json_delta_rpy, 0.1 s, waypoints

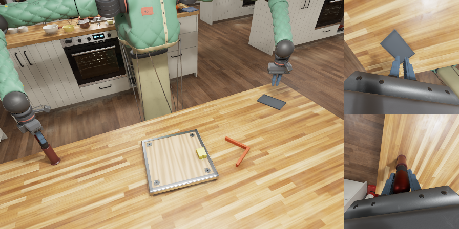R 527 -718 165, 0 0 -100, 87 50 0, 32. L 604 548 149, 0 1 -100, -49 -87 -1, 12. Base. Camera 1390 -357 821, -74 24 -63, 36 93 -7

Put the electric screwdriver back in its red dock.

{"right": {"position": {"x": -0.8, "y": 0.9, "z": 0.5}, "rotation": {"roll": 0.2, "pitch": 0.3, "yaw": 0.0}, "grip": 0.55}, "left": {"position": {"x": -0.3, "y": 0.0, "z": 0.2}, "rotation": {"roll": -0.2, "pitch": 0.4, "yaw": 0.0}}, "base": {"forward": 0.0, "left": -0.1, "turn_left": 0.0}}
